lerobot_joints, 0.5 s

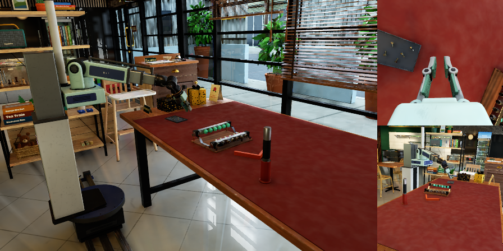R joints 30 78 59 58 22 -54 106, 654 -274 100, 52 4 -85, 49 -83 26, 17. Torso joints 685. Base. Camera -262 -1909 593, 46 83 -31, 87 -50 -4
{"j1.pos": 30.4, "j2.pos": 78.0, "j3.pos": 58.6, "j4.pos": 57.6, "j5.pos": 22.3, "j6.pos": -53.7, "j7.pos": 106.1, "grip.pos": 18, "t1.pos": 685.0, "forward.pos": 0.0, "left.pos": 0.0, "turn_left.pos": 0.0}

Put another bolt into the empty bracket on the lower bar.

{"j1.pos": 31.9, "j2.pos": 68.3, "j3.pos": 24.5, "j4.pos": 23.4, "j5.pos": 57.1, "j6.pos": -46.1, "j7.pos": 90.2, "grip.pos": 18, "t1.pos": 685.0, "forward.pos": 0.1, "left.pos": -0.1, "turn_left.pos": 0.0}
